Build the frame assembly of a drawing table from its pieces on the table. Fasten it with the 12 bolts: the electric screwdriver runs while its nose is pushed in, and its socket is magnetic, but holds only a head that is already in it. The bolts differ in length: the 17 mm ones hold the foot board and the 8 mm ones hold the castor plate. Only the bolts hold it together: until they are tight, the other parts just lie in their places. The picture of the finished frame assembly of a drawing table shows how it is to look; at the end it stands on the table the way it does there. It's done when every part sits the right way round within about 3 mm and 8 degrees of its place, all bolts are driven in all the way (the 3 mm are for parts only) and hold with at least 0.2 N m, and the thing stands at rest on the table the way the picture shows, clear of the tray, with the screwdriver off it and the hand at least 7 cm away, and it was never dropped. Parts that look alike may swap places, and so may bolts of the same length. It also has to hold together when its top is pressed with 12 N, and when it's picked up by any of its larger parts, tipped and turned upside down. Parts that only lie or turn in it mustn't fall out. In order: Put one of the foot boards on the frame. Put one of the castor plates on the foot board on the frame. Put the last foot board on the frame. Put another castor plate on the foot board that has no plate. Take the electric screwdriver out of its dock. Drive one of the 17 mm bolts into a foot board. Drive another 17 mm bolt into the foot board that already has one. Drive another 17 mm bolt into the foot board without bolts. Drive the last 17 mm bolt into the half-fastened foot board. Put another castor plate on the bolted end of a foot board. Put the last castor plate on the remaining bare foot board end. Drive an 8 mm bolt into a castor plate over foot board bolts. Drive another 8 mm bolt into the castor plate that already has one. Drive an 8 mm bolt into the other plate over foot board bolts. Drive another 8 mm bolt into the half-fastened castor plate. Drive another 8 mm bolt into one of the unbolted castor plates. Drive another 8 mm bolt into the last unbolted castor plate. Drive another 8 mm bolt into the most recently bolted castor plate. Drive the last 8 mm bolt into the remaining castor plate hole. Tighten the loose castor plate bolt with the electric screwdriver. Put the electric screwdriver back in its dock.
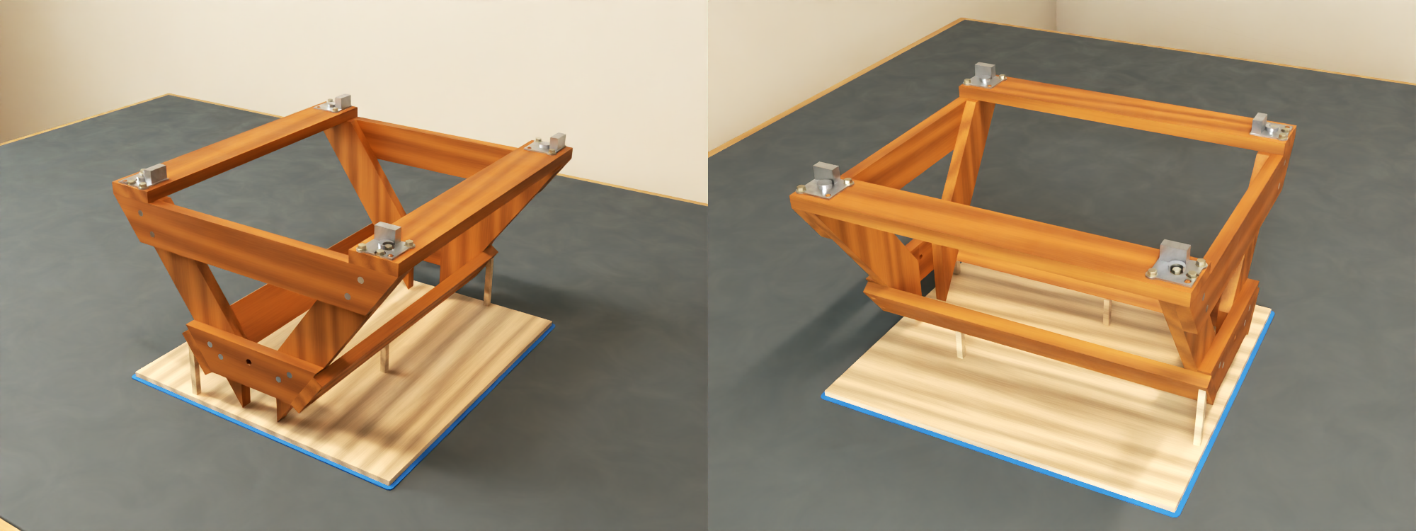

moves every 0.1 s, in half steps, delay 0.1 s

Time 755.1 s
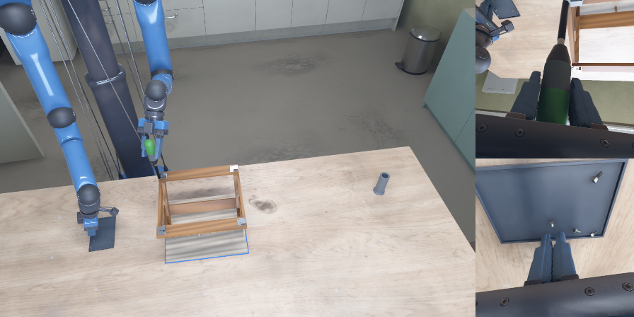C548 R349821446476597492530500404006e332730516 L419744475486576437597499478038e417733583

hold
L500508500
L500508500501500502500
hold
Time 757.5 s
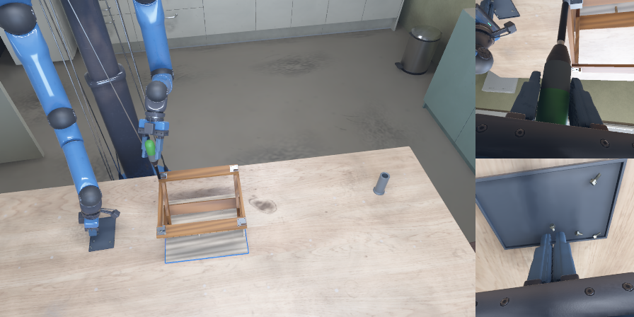C548 R350822447475597494523500403006e333729514 L419745475486576437597500478038e417733584

hold
hold
hold
hold
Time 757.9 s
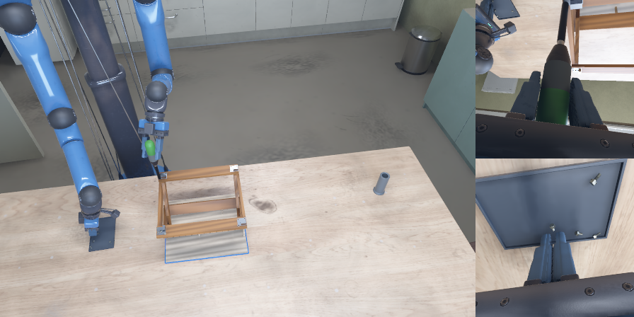C548 R350822447475597494523500403006e333729514 L419745475486576437597500478038e417733584

hold
hold
hold
hold
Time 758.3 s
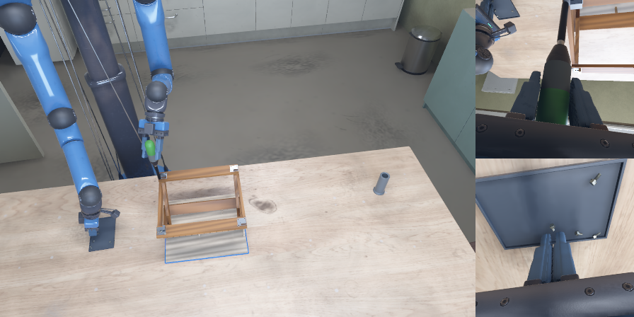C548 R350822447475597494523500403006e333729514 L419745475486576437597500478038e417733584

hold
L500508500
hold
hold
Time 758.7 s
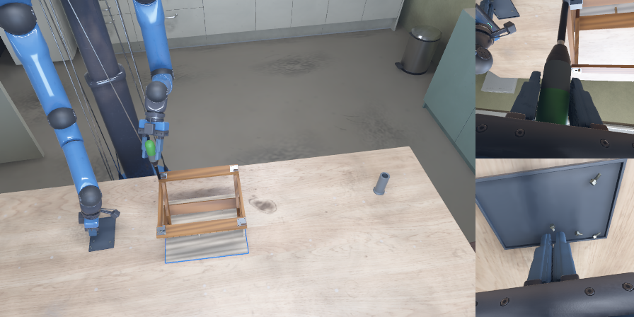C548 R350822447475597494523500403006e333729514 L419745475486576437598500479038e417733584

hold
hold
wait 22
L499504498
L500494500
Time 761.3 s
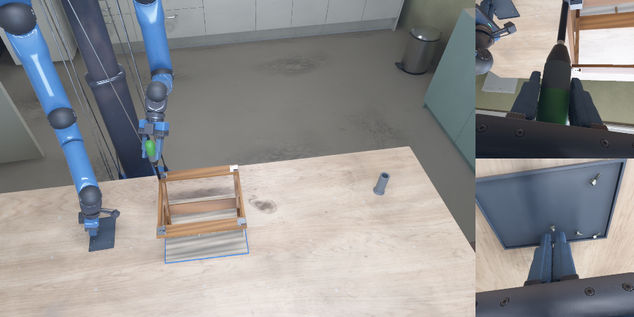C548 R350822447475597494523500403006e333729514 L419745475486576437597500478038e417733584

L500484500
L498476501
L498466501
L499470503
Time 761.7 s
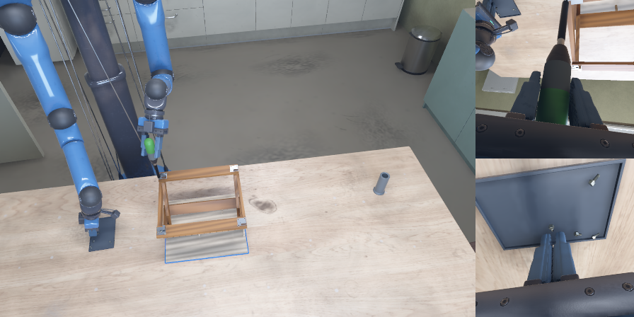C548 R350822447475597494523500403006e333729514 L419740475485576437597500478038e417733582

L500478500
L500488500
hold
hold
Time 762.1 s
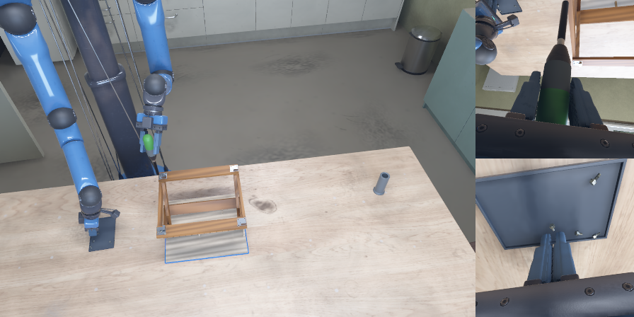C548 R350822447475597494523500403006e333729514 L419738475485576437597500478038e417733580

R500500500
hold
hold
hold
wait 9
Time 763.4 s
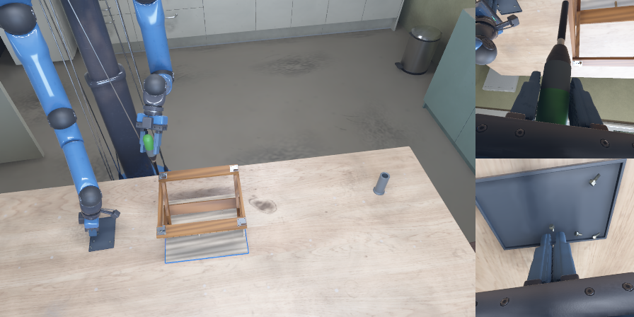C548 R350823447475597494523500403006e333729514 L419738475485576437597500478038e417733580

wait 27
R500502500
R500506500500498500500
R502506499
R502506499
R500506500
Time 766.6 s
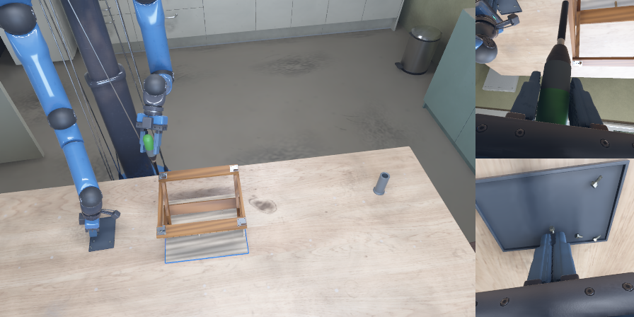C548 R350824447475597494524500403006e334728513 L419738475485576437597500478038e417733580

R500506500
hold
hold
R498502501499498498494
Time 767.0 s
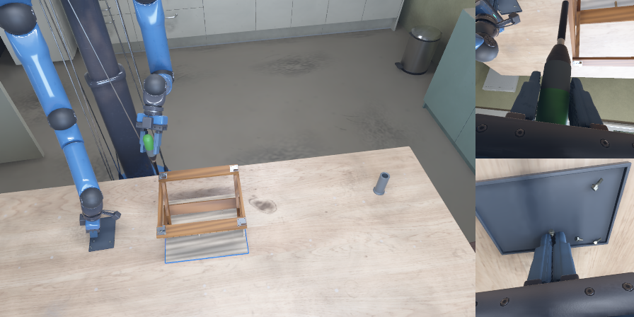C548 R350825447475597494524500403006e334728512 L419738475485576437597500478038e417733580

hold
R498502501500500500500
hold
hold
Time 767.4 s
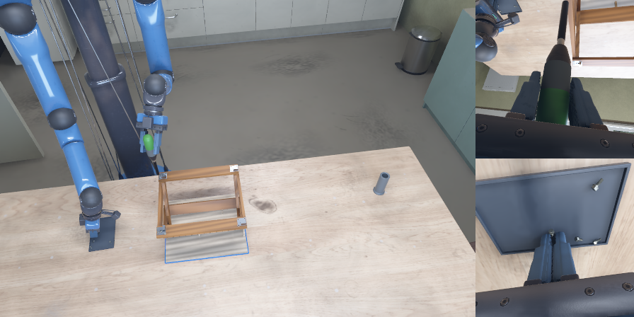C548 R350825446475597493524500403002e333728513 L419738475485576437597500478038e417733581

hold
hold
hold
hold
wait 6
